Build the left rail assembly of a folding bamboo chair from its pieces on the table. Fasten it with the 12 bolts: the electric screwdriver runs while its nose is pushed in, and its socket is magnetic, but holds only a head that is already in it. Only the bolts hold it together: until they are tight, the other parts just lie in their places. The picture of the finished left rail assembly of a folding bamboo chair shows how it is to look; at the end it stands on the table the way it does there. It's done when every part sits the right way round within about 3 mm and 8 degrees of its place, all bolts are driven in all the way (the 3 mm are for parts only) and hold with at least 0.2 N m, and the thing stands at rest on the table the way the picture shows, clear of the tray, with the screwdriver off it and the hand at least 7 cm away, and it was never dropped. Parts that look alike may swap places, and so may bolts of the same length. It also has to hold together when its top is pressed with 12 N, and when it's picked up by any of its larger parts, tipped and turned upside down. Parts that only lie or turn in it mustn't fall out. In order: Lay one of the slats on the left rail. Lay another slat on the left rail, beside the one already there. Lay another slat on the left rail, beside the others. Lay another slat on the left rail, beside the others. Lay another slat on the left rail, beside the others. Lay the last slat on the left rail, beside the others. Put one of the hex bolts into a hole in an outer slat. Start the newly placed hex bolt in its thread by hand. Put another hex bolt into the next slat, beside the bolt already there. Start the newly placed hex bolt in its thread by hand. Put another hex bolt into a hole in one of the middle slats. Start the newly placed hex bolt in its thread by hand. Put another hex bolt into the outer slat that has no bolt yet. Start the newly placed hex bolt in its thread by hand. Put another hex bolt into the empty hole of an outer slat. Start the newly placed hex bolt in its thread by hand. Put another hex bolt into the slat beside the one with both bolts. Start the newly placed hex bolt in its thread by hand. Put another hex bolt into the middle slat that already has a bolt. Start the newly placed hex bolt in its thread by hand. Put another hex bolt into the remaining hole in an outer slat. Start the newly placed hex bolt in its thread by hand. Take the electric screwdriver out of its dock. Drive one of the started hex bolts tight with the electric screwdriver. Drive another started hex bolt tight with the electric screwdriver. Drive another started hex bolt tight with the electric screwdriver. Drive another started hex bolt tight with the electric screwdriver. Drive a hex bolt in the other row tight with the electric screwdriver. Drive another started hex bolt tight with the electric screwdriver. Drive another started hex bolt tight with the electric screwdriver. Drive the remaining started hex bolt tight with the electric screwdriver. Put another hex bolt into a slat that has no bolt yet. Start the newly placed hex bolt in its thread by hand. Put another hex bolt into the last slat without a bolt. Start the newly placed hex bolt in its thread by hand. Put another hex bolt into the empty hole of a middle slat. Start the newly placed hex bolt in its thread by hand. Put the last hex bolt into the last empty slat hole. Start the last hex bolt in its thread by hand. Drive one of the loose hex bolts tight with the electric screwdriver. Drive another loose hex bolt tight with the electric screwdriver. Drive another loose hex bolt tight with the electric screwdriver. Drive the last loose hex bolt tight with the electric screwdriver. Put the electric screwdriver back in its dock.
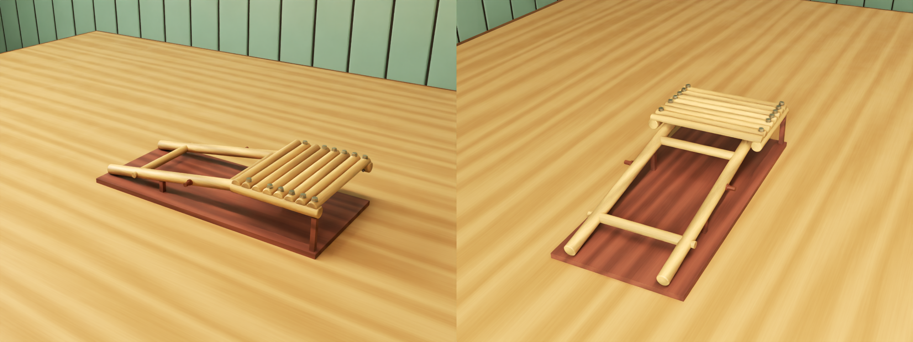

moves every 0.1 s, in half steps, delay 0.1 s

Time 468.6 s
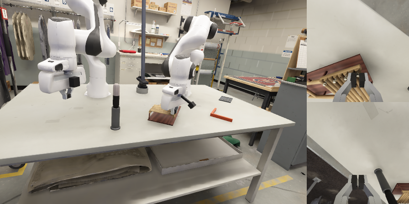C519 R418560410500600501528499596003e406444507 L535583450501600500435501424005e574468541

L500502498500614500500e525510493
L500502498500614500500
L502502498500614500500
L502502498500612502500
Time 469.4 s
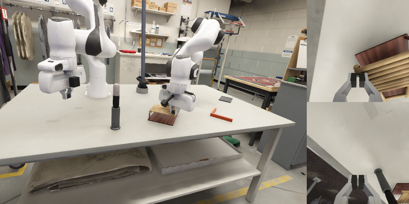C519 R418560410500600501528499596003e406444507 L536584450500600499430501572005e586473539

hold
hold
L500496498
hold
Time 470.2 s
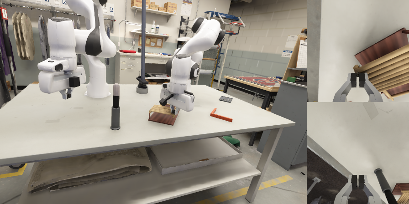C519 R418560410500600501528499596003e406444507 L536583449500600499435501576005e586473539

hold
hold
hold
hold
hold
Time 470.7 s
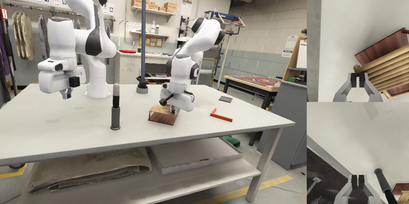C519 R418560410500600501528499596003e406444507 L536583449500600499435501576005e586473539

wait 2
L500500500
L500504502
L500506502500500500508
hold
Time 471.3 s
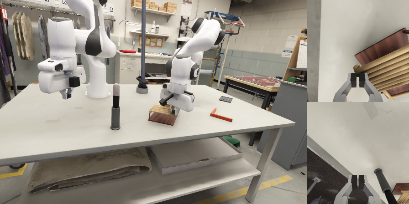C519 R418560410500600501528499596003e406444507 L536583449500600499435501576005e586473539

hold
hold
hold
hold
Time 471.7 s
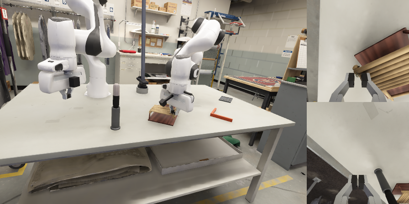C519 R418560410500600501528499596003e406444507 L536584450500600499435501576013e586473539

hold
hold
hold
hold
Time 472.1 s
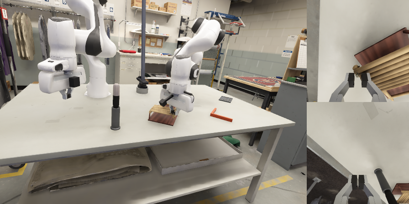C519 R418560410500600501528499596003e406444507 L536584450500600499435501576013e586473539

hold
hold
hold
hold
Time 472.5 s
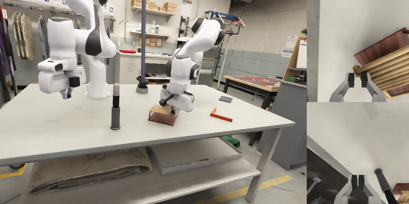C519 R418560410500600501528499596003e406444507 L536584450500600499435501576013e586473539

hold
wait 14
L500498500
L500494500
L500486502500498500500
